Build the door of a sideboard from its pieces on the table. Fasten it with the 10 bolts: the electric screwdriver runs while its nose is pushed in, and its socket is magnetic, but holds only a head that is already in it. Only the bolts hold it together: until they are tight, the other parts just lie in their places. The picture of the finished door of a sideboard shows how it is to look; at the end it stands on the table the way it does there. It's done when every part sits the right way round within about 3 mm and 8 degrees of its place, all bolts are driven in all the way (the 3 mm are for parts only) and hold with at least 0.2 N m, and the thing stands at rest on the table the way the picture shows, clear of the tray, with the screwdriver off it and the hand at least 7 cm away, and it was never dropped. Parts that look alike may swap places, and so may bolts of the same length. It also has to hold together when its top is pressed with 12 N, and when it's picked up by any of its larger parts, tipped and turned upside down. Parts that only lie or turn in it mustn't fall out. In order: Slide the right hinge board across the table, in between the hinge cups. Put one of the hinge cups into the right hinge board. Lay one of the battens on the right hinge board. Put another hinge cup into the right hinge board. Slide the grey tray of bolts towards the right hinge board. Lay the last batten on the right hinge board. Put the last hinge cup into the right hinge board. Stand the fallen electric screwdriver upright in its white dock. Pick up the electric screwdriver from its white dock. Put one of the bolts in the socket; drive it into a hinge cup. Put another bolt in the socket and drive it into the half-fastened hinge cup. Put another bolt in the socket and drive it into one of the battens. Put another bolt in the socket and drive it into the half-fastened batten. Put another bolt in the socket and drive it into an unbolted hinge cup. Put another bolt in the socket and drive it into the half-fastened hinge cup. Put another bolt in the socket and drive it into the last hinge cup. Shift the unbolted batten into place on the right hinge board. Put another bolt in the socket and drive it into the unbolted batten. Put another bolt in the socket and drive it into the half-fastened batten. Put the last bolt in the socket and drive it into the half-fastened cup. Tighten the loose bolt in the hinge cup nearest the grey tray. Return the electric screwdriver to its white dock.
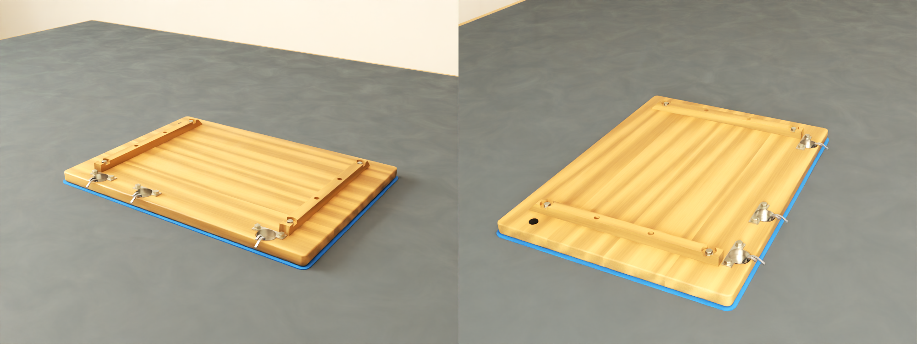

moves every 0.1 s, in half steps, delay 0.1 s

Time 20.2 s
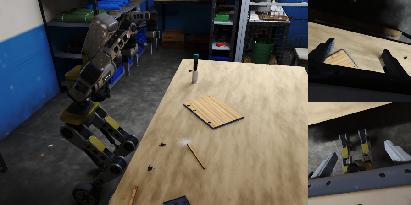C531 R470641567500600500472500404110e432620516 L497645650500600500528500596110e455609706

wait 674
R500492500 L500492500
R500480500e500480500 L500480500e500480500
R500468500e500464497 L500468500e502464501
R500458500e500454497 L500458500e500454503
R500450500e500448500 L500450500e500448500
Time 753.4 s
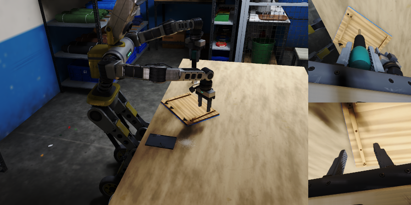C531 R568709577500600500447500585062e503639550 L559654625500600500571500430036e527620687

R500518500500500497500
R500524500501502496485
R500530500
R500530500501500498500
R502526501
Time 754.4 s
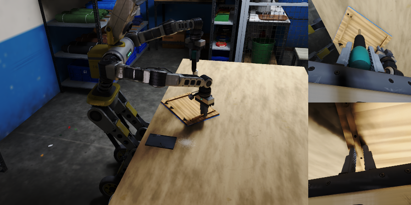C531 R568720577502600502447500585018e503644549 L559654625500600500571500430036e527620687

R500500500500500500490
hold
R500500500500500500496
hold
R500500500500500500495
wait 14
R500498500
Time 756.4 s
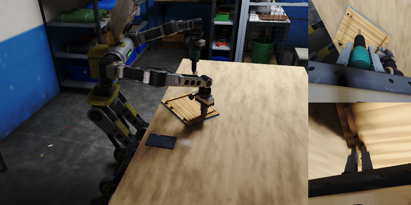C531 R568720577502600502447500585009e503644549 L559654625500600500571500430036e527620687

R500496500
R500492500
R499488502
R500484506
R504478511499504502500
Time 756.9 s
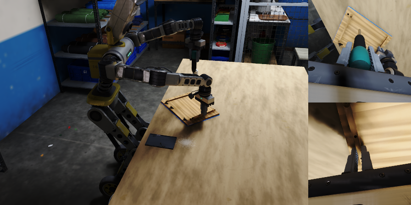C531 R568718577502600502447500585009e503644549 L559654625500600500571500430036e527620687

R508476518499506502500
R509478524499506502500
R507482525499506502500
R509484526499508502500
R509490524499506502500
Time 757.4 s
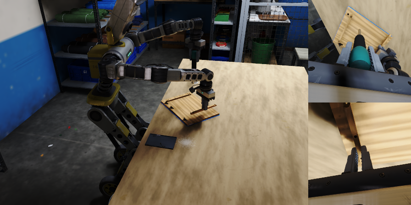C531 R570712583501600500452500588009e505641554 L559654625500600500571500430036e527620687

R507496517499504502500
R504500511
R502500504500502500500
hold
hold
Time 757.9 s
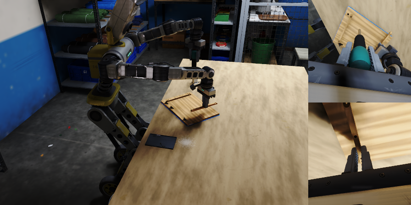C531 R571712586500600500455500589009e507641558 L559654625500600500571500430036e527620687

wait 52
R497502497
R494506492
R488512484
R481518476
R478522473
